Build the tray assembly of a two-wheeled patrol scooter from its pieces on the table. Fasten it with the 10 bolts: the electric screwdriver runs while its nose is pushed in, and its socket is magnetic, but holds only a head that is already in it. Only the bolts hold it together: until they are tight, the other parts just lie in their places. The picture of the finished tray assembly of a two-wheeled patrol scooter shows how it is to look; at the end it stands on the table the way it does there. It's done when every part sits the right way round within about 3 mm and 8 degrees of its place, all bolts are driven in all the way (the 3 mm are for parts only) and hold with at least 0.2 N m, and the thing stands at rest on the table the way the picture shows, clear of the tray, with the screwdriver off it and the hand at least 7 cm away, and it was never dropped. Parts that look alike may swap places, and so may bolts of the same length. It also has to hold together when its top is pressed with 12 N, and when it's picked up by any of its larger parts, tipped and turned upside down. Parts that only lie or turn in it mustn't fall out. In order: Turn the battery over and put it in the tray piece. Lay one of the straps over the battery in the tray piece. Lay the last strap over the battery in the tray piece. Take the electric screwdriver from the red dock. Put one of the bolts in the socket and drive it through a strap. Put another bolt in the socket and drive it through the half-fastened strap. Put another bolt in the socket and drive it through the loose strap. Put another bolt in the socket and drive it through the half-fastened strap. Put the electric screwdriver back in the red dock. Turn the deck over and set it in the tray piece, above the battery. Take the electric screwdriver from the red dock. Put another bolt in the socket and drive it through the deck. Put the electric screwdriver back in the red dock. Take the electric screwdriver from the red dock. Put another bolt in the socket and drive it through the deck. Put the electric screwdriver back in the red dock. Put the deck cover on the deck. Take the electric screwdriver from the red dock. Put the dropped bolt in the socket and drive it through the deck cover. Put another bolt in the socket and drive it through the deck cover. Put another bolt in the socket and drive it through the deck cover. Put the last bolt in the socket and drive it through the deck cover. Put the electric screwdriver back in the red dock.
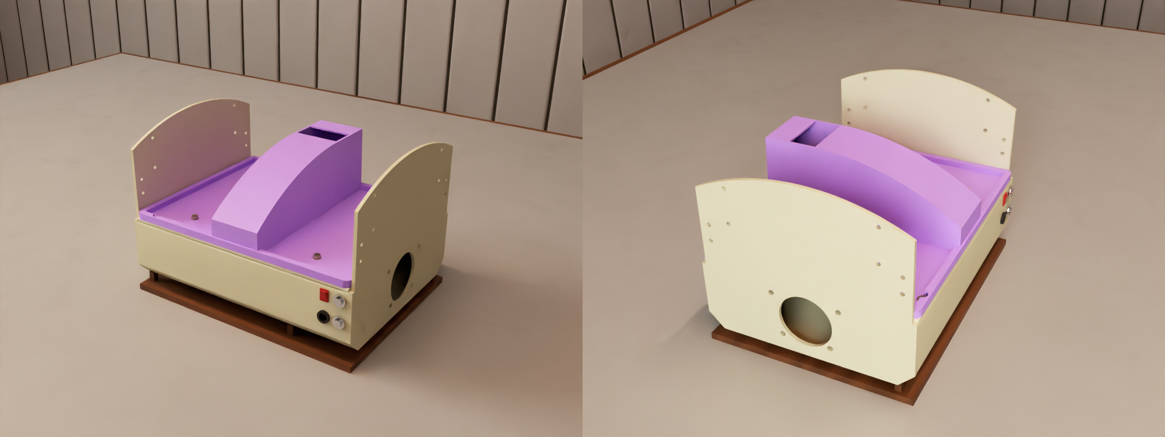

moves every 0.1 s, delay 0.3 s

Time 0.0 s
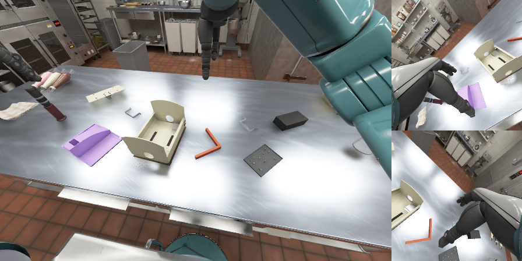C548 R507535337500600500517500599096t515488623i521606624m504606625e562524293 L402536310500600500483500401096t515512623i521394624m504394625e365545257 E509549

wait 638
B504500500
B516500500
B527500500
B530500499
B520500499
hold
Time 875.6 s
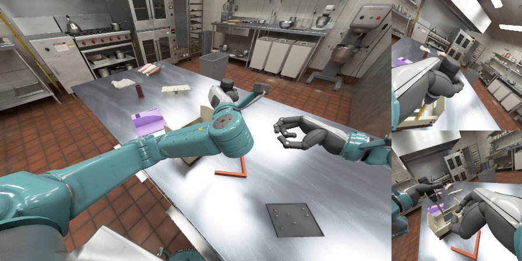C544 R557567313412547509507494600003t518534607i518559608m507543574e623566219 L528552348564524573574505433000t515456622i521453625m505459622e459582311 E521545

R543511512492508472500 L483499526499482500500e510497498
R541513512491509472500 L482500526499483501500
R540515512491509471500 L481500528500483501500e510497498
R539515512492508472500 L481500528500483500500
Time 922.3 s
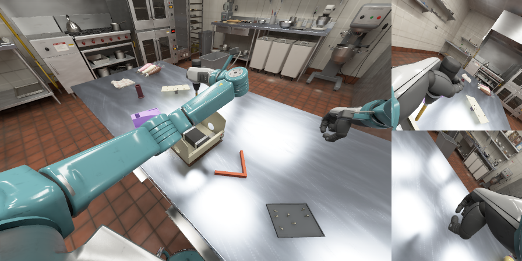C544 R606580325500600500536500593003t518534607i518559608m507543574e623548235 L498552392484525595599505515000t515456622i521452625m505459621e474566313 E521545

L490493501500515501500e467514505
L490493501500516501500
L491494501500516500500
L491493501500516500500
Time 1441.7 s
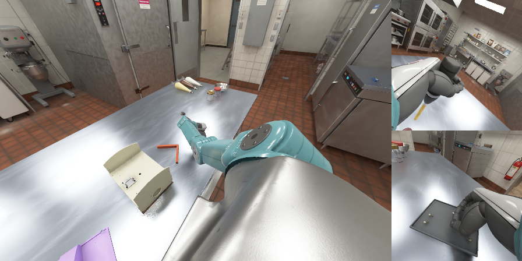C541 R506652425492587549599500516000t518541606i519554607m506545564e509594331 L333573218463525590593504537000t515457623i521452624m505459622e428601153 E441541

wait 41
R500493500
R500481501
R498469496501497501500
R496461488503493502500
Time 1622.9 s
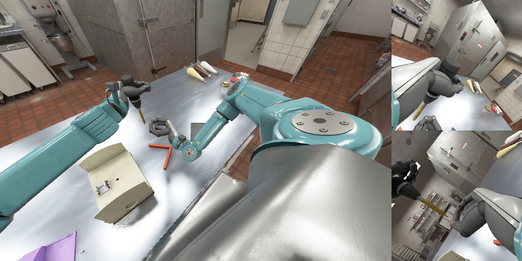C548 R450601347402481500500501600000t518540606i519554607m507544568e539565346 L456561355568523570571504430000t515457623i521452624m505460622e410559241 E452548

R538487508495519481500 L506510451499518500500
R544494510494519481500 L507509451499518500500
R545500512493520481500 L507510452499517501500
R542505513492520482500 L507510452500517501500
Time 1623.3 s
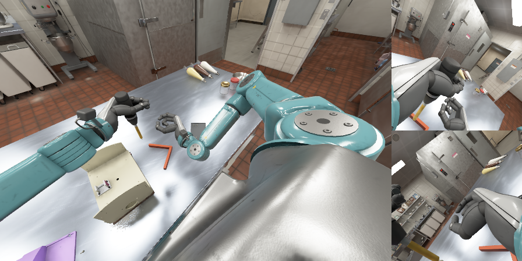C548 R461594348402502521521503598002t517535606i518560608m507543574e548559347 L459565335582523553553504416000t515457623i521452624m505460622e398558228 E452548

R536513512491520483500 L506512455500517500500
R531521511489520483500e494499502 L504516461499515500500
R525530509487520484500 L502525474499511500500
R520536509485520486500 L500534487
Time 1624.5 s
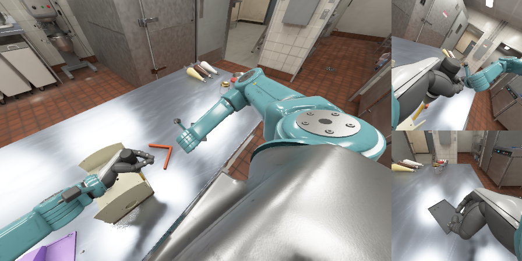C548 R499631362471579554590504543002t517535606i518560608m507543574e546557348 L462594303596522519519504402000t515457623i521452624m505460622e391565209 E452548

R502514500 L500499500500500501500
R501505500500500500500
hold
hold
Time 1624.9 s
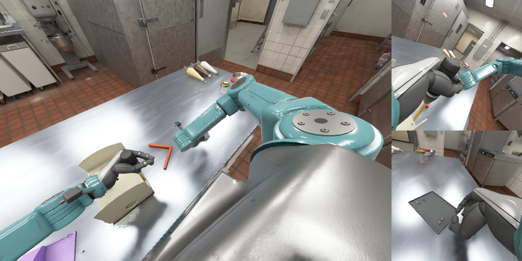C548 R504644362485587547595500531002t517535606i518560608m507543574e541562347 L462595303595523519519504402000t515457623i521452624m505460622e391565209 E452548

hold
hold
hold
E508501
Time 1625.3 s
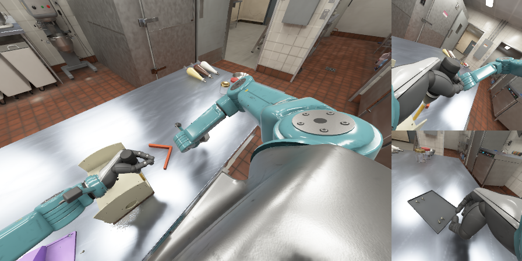C548 R504644362484587548595500531002t517535606i518560608m507543574e541563347 L462595303595523519519504402000t515457623i521452624m505460622e391565209 E452548

E530504
E562508
E595512
E618514
E626515
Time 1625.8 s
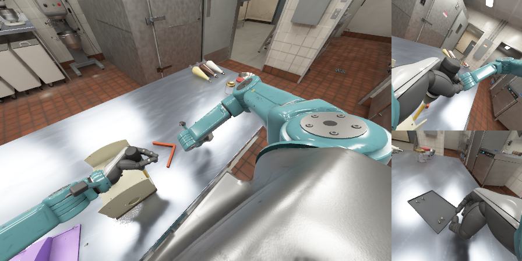C548 R509644362486587548596500527002t517535606i518560608m507543574e545563345 L465595305596523516515504401000t515457623i521452624m505460622e390565213 E454549

E619515
E596512
E561508
hold
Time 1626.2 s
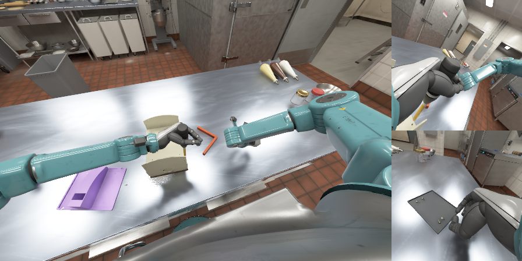C552 R574643340512587548597500475002t517535606i518560608m507543574e597561307 L507593312591523465463504407000t515457623i521452624m505460622e396564271 E485552

hold
hold
hold
hold
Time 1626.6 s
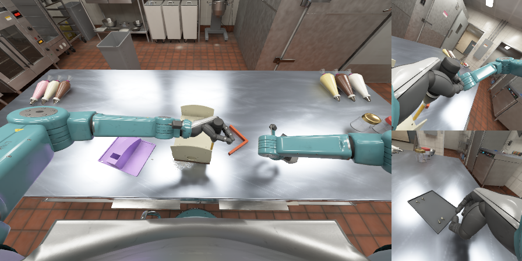C554 R600642316525587543587500450002t517535606i518560608m507543574e613561278 L528593308578523442440504420000t515457623i521452624m505460622e410563298 E500554

hold
hold
hold
hold
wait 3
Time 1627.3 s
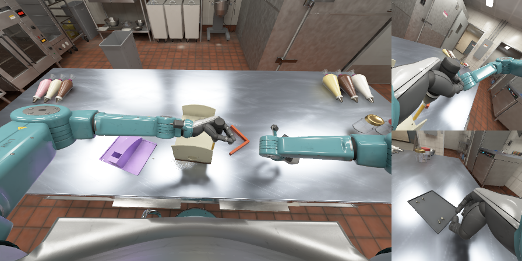C554 R600642316525587543586500449002t517535606i518560608m507543574e613561277 L528593307578523441439504421000t515457623i521452624m505460622e410563298 E501555

hold
hold
hold
hold
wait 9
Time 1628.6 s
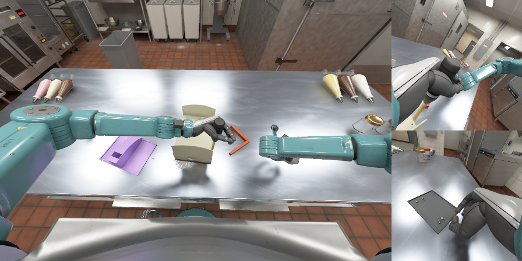C554 R600642316525587543586500449002t517535606i518560608m507543574e613561277 L528593307578523441439504421000t515457623i521452624m505460622e410563298 E501555

hold
hold
hold
hold
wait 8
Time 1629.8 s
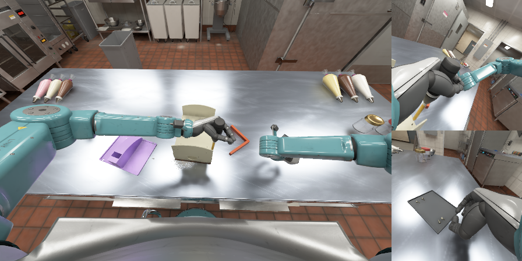C554 R600642316525587543586500449002t517535606i518560608m507543574e613561277 L528593307578523441439504421000t515457623i521452624m505460622e410563298 E501555

hold
hold
hold
hold
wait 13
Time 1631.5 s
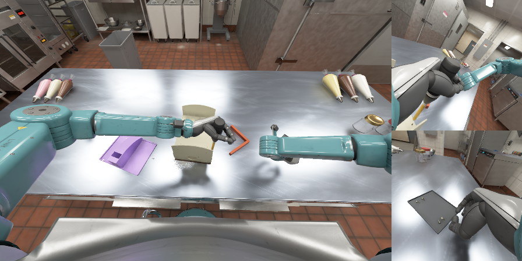C554 R600642316525587543586500449002t517535606i518560608m507543574e613561277 L528593307578523441439504421000t515457623i521452624m505460622e410563298 E501555

hold
hold
hold
hold
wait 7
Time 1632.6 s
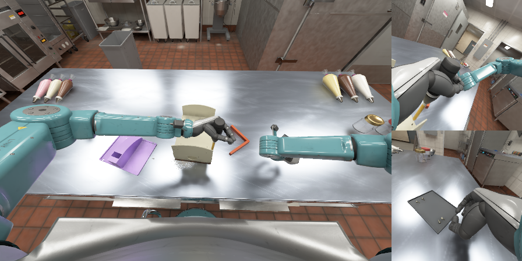C554 R600642316525587543586500449002t517535606i518560608m507543574e613561277 L528593307578523441439504421000t515457623i521452624m505460622e410563298 E501555

hold
hold
hold
hold
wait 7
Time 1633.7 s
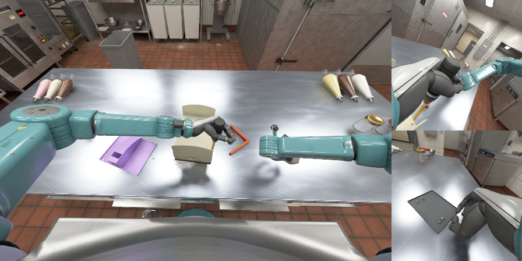C554 R600642316525587543586500449002t517535606i518560608m507543574e613561277 L528593307578523441439504421000t515457623i521452624m505460622e410563298 E501555

hold
hold
hold
hold
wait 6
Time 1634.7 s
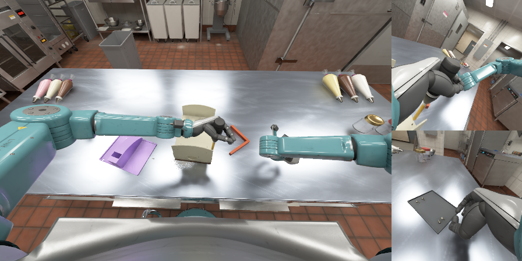C554 R600642316525587543586500449002t517535606i518560608m507543574e613561277 L528593307578523441439504421000t515457623i521452624m505460622e410563298 E501555

L499501499
L498503497500500500500
L497504497500500499500
L498504498
L499503499
L500502499
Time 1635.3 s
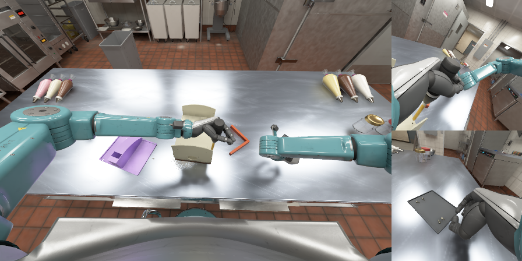C554 R600642316525587543586500449002t517535606i518560608m507543574e613561277 L528593307578523441439504421000t515457623i521452624m505460622e410564298 E501555

L500501499
hold
L499500499
L499501500
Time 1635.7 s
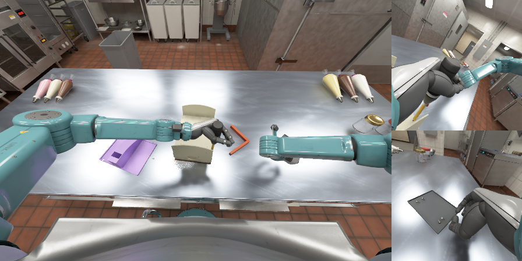C554 R600642316525587543586500449002t517535606i518560608m507543574e613561277 L527595306578522441439504421000t515457623i521452624m505460622e410566297 E501555

hold
L500501500
hold
L500501500e500504498
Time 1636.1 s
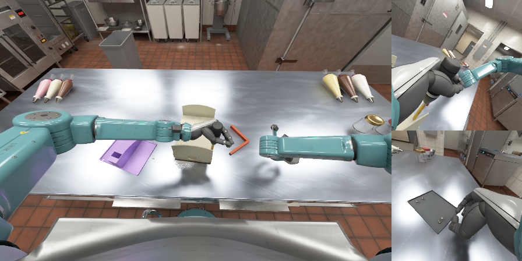C554 R600642316525587543586500449002t517535606i518560608m507543574e613561277 L527596306578522441439504421000t515457623i521452624m505460622e409566297 E501555

L500502500
L500503500
L500502500
L500499500
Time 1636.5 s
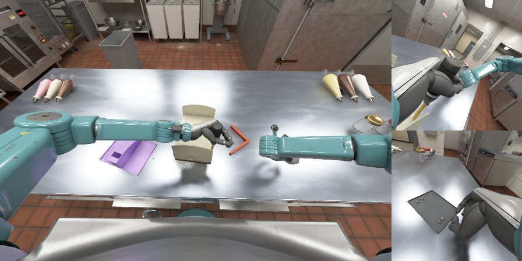C554 R600642316525587543586500449002t517535606i518560608m507543574e613561277 L527596306578522441439504421000t515457623i521452624m505460622e409567296 E501555

hold
hold
hold
hold
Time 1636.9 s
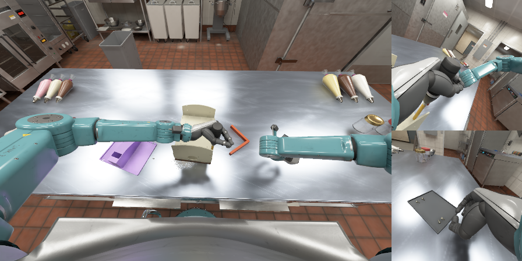C554 R600643316525587543586500449002t517535606i518560608m507543574e613561277 L527597306578522441439504421000t515457623i521452624m505460622e410568296 E501555

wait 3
L500501500
L500503500
L499506500
L499507500
hold
L500504500499500500500
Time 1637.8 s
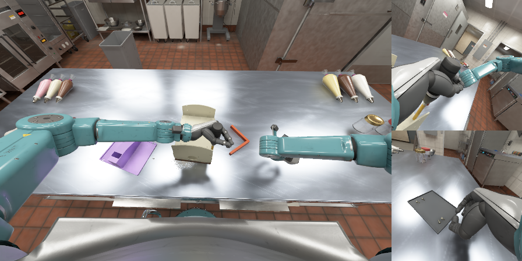C554 R600642316525587543586500449002t517535606i518560608m507543574e613561278 L527597306578522441439505421000t515457623i521452624m505460622e410568296 E501555

L500504500
L499505500499501500500
hold
hold
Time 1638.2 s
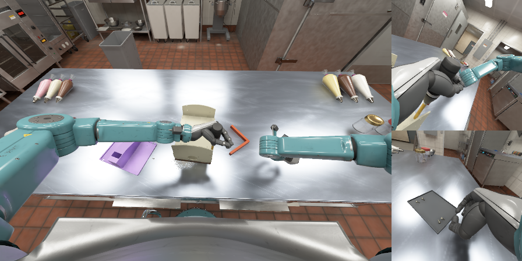C554 R600643316525587543586500449002t517535606i518560608m507543574e613561278 L527598306578522441439505421000t515457623i521452625m505460622e410568296 E501555

hold
L500504500
L500505500
hold
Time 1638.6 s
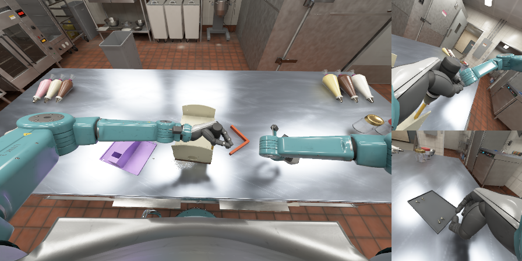C554 R600643316525587543586500449002t517535606i518560608m507543574e613561278 L527598306577523440438505422000t515457623i521452625m505460622e410567296 E501555

L499504500
L499504500
L499505500499501499500
hold
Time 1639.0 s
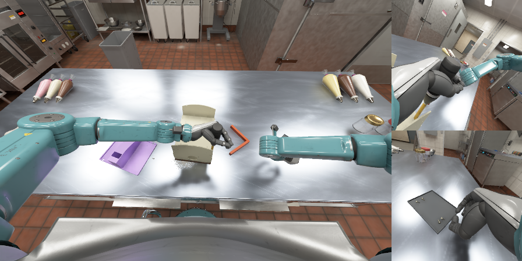C554 R600643316525587543586500449002t517535606i518560608m507543574e613561278 L527598306577523440438505422000t515457623i521452625m505460622e410568297 E501555

hold
hold
hold
hold
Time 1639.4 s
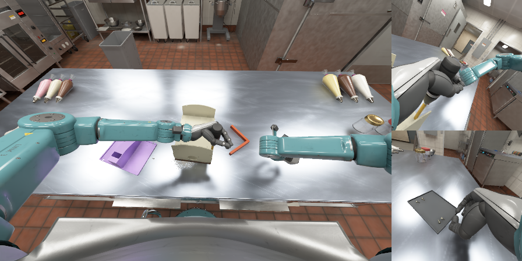C554 R600642316525587543586500449002t517535606i518560608m507543574e613561278 L527598306576523440437505422000t515457623i521452625m505460622e411567297 E501555

L499505500
L499505500499501500500
hold
hold
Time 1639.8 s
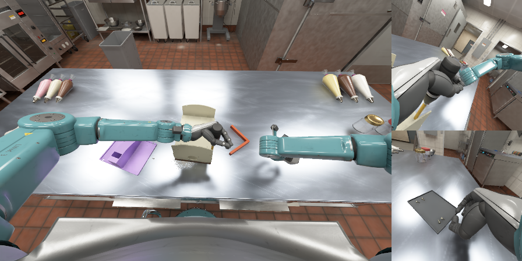C554 R600642316525587543586500449002t517535606i518560608m507543574e613561278 L527598306576523440437505422000t515457623i521452625m505460622e411567297 E501555

hold
L499505499
hold
hold
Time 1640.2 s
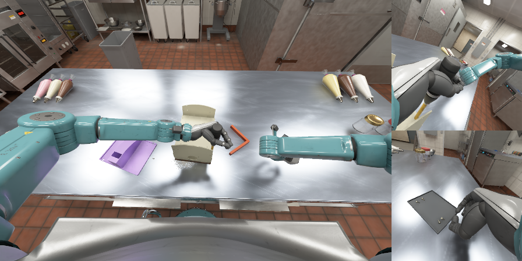C554 R600642316525587543586500449002t517535606i518560608m507543574e613561278 L527599306576523439436505423000t515457623i521452625m505460622e411567297 E501555

L500505500
L500505500498501499500
hold
L499504500
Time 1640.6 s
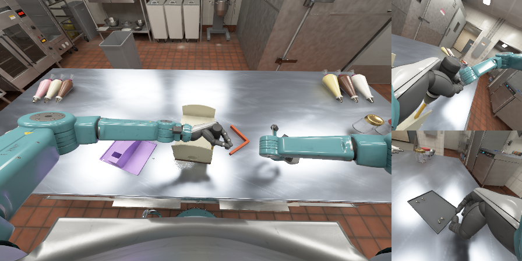C554 R600642316525587543586500449002t517535606i518560608m507543574e613561278 L527599306576523439436505423000t515457623i521452624m505460622e411567297 E501555

Li496533477
L499505499
L500500500500500500500
hold
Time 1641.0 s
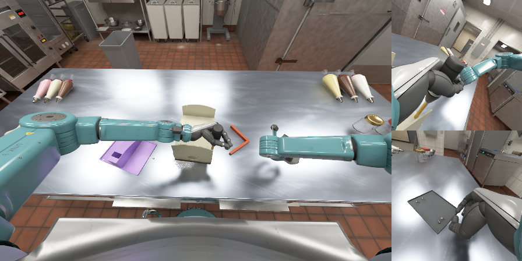C554 R600642316525587543586500449002t517535606i518560608m507543574e613561278 L527599306575522438436504423000t515457623i521452624m505460622e411567297 E501555

hold
hold
L500501500
hold
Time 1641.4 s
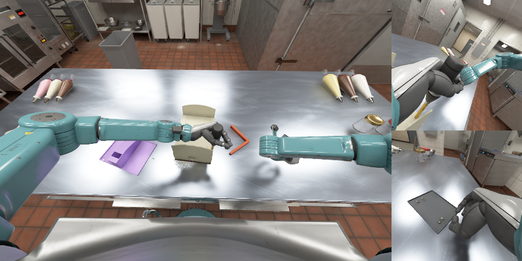C554 R600642316525587543586500449002t517535606i518560608m507543574e613561277 L527599306576523439436504423000t515457623i521452625m505460622e411567297 E501555

hold
L500501500500500500500
L500498500
L500493500
L500489500
L500486500
L501486501
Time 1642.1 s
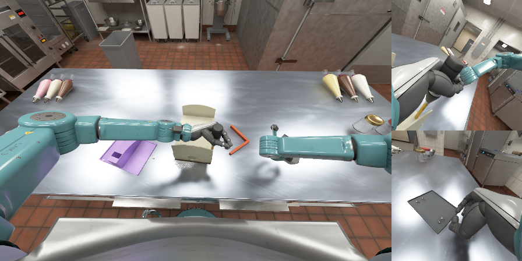C554 R600642316525587543586500449002t517535606i518560608m507543574e613561277 L527599306575523438436504423000t515457623i521452625m505460622e411567297 E501555

L503486501
L503490501
hold
hold
